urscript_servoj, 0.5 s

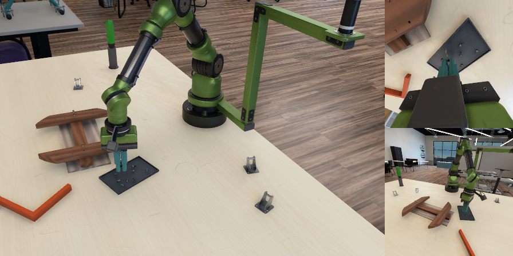R joints -28 34 -1 100 -15 53 122, 391 196 40, 1 -2 -100, -95 30 -2, 6. Camera 602 977 674, -42 -74 -54, -88 47 3
servoj([-0.4905, 0.6021, -0.0171, 1.7488, -0.2699, 0.9273, 2.1247])
rq_move(239)

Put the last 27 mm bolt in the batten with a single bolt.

servoj([-0.5058, 0.6007, 0.0116, 1.6873, -0.5689, 1.0653, 1.6077])
rq_move(255)
